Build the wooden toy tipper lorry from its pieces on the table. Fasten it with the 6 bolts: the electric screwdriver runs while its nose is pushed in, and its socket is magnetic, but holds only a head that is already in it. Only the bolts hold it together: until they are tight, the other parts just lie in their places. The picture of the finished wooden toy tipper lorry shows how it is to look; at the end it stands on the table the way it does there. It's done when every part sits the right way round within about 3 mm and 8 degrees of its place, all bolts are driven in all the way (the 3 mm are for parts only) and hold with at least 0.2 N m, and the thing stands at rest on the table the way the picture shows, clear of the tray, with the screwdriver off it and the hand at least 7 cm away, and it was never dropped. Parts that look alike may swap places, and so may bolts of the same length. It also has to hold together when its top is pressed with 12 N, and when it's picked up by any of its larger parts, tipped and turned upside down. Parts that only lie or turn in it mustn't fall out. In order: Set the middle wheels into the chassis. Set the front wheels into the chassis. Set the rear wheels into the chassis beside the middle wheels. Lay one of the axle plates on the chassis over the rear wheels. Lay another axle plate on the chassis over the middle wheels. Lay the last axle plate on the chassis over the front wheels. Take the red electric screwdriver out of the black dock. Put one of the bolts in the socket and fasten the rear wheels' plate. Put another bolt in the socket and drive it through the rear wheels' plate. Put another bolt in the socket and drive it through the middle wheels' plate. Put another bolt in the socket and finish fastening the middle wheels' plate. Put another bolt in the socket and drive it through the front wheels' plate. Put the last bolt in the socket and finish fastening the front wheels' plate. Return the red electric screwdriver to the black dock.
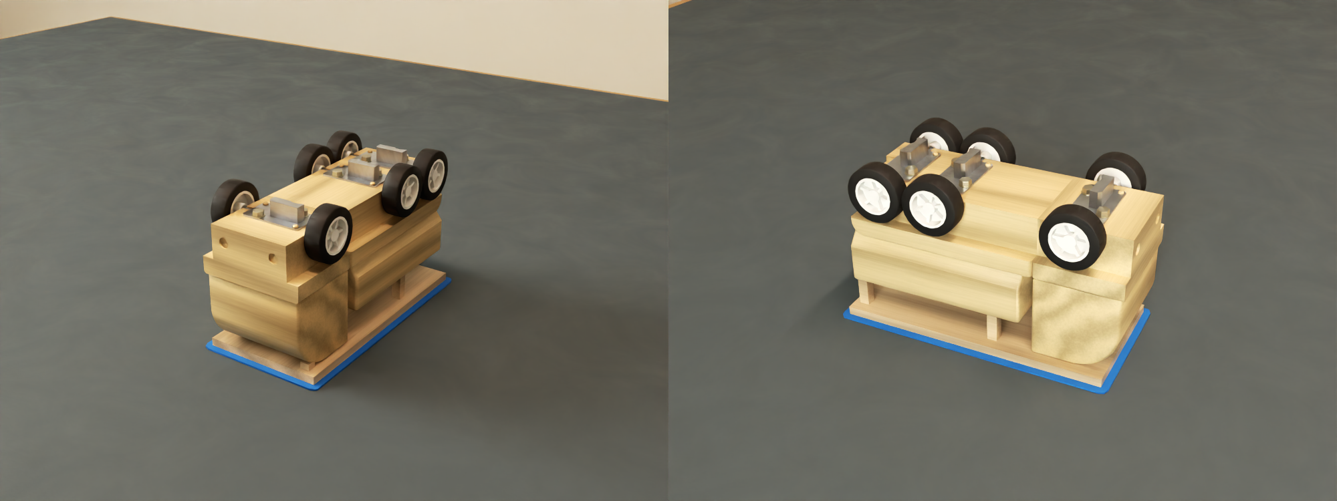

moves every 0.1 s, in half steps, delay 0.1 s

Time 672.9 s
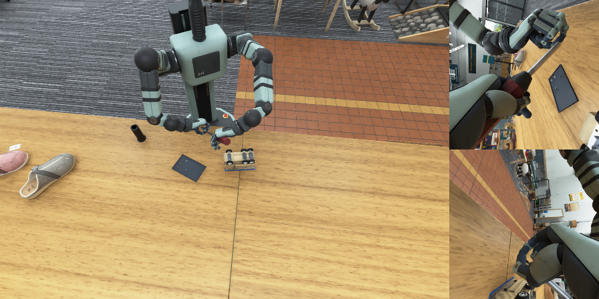C561 R473714396547586480566482573000t515535590i516544591m506536558r491534551e426623416 L489698367473587458596522484000t515447599i518434606m504466603r490451602e537647447

hold
Lm501509495
hold
Lm501508495
Lm501507496
hold
Lm501508496
Lm501509495
hold
R498500504498498501500 L503494503m501508496
R487506503498492507500 L512486496496502498500
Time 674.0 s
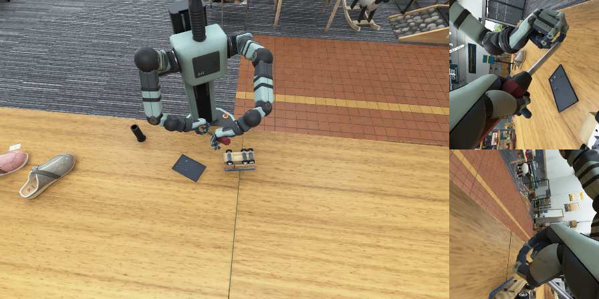C561 R473714396547586480566482573000t515535590i516544591m506536558r491534551e426623416 L489698367473587458596522484000t515447599i518434606m504466603r490451602e537647447

R474512500496482514500 L528476487489504496500
R469516487491468520500t500499500i500501500m499500501r500500501 L546470483477506491500m501508495
R469520471490458526500t500497500i500503500m499500502r500500503 L560466482465510485500m501509494
R470522463491454528500t500496501i499504501m500500504r500499504 L568462486458512480500
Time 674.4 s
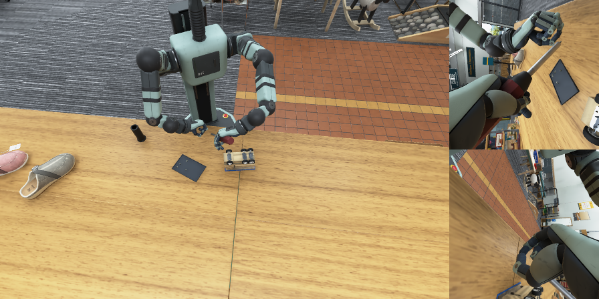C561 R468717395541589483556490582000t515535590i516544591m506536558r491534551e428623416 L494694364475584452596517480000t515447599i518434606m504465603r490451602e538648447

R471522464491454528500i499504501m500500504 L566464490457512478500
R471522464493452526500m500500502 L565468494457510478500m501507496
R470522463496452527500t500499500i500501500m500500501 L564472497457510476500
R470522463497452525500t500499500 L563478498459508474500m501508496
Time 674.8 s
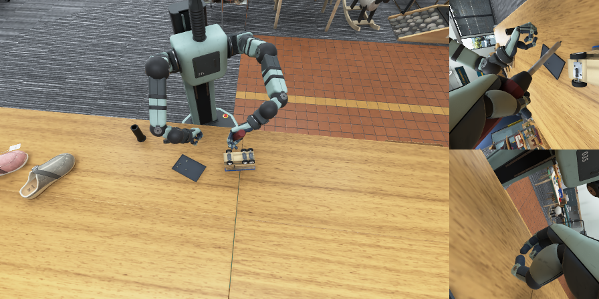C561 R461722386528596489524504597000t515531591i515549592m505536562r491533555e434631411 L509687360482568429595494470000t515447599i518434606m504466602r490451602e541641450

R470524463499450524500 L562482501461508475500m501508495
R470524463500450523500 L552496504467506478500m501509495
R468524464502452522500 L539508504473504483500m501508495
R468524464505452522500 L521518504487500490500m501507496
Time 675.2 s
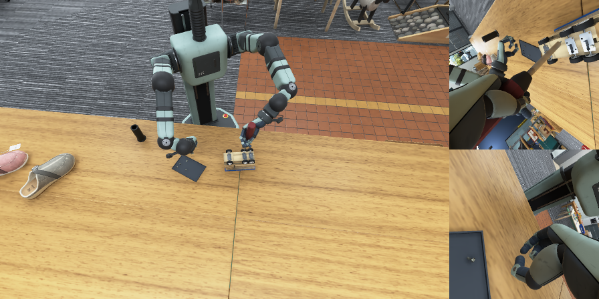C561 R454728378513599497486505599000t515530590i515549592m505536562r491533555e437643405 L523683359488547413590468470000t515447599i518434606m504466602r490451602e541634454

R471524467505454519500 L507520505496500495500
R480526478503468513500 L499512506m501508495
R491526492502484506500
R497516500500494503500
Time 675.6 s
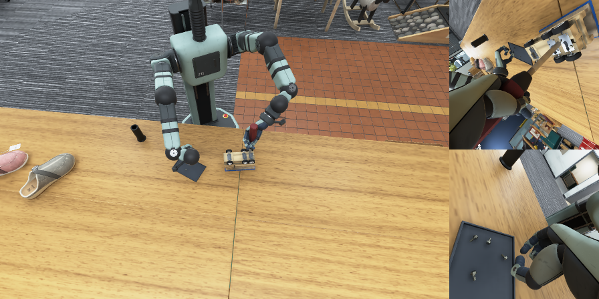C561 R448733370500600502456498590000t515530591i515549592m505536562r491533555e436656401 L525687359490542410588461472000t515447599i518434606m504466602r490451602e540634455

Lm501507496
hold
hold
hold
L500498503
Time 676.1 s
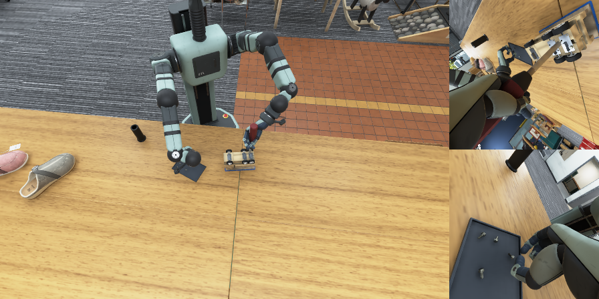C561 R448736370499600502454497589000t515530591i515549592m505536562r491533555e437659400 L526687359490542410588461472000t515447599i518434606m504467602r490451602e540634455

hold
Lt502472478
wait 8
Lm501507497
hold
hold
Lm501508495
hold
hold
Lm501507496
hold
hold
Lm501508496
hold
hold
Lm501508495
hold
hold
Lm501507496
hold
hold
Lm501508495
hold
Lm501508496
Lm501507497
hold
Lm501508495
Lm501509494
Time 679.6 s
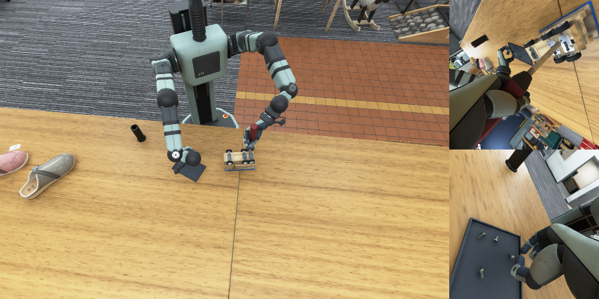C561 R448736370499600502454497589000t515530591i515549592m505536562r491533555e437659400 L526687359490542410588461472000t515447599i518434606m504466602r490451602e540634455

hold
Lm501507496
Lm501506497
hold
Lm501508495
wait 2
Li499509499m501507496
Lm501507497
Lm501506497
Li500506500
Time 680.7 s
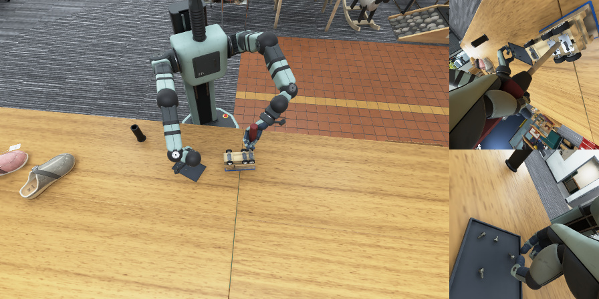C561 R448736370499600502454497589000t515530591i515549592m505536562r491533555e437659400 L526687359490542410588461472000t515447599i517436605m504466602r490451602e540634455

Lm501507496
Li500507500m501508495
Li500508500m501507496
L498498504
L495500504
Li500509500
hold
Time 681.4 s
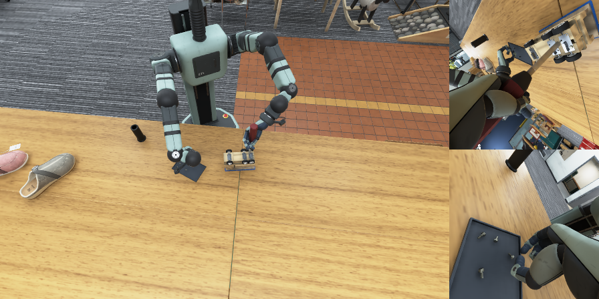C561 R448736370499600502454497589000t515530591i515549592m505536562r491533555e437659400 L525687359490542410588461472000t515447599i517434605m504466602r490451602e540634454

hold
Li500510499m501508496
hold
hold
Li500507500
hold
hold
Li500508500
hold
hold
hold
hold
hold
Lm501509495
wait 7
Lt502473478
Lm501509494
hold
Lt502474479i501509500
Lm501508496
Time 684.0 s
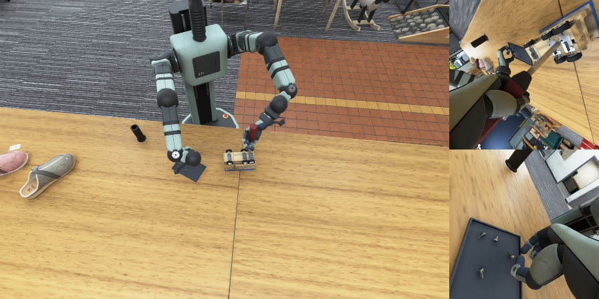C561 R448736370499600502454497589000t515530591i515549592m505536562r491533555e437659400 L525687359490542410588461472000t515446598i517434606m504466602r490451602e540634454

Li500510499
Lm501509494
hold
Li500507500m501509495
Lm501507496
hold
Li500508500
Lm501508495
hold
Li500509499
Lm501507496
hold
Li500507500
Lm501508496
hold
hold
Lm501507496
hold
Lm501508495
Lt501474480
hold
Lm501507496
Lt502473479
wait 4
Lt502473478
hold
Lm501508496
Lt502474480
